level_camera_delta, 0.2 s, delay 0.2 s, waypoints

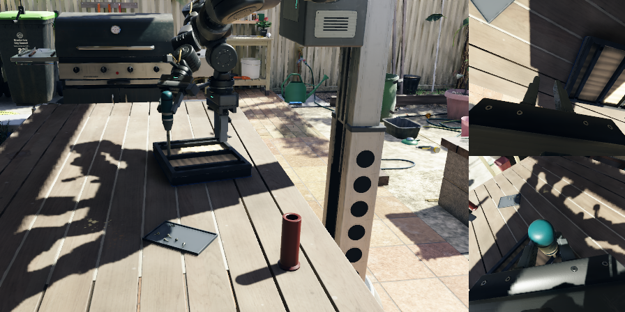R -204 346 1373, -25 64 -73, -95 0 32, 36. L -30 362 1160, 0 100 0, -35 0 94, 28. Base. Camera 543, 1 34 94, 100 -2 0

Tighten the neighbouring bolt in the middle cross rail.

R500502500501501500464 L500500501499501501500 B500500499
